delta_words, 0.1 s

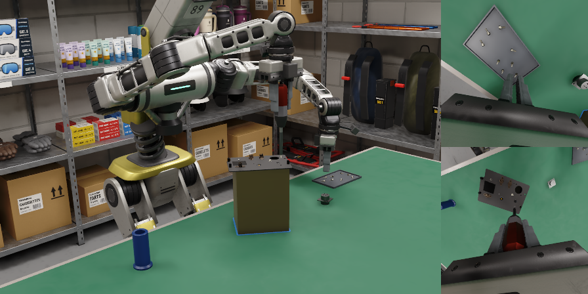R 146 309 1337, 0 100 0, 81 1 59, 33. L 337 607 1678, -4 100 -4, -26 -5 -96, 9. Base. Camera 1420, -1 30 95, 100 4 0

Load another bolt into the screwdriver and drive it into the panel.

R up 1 close 10 L right 7 down 14 away 5 tipaway 2 ccw 5 tipright 2 open 1 B500500500
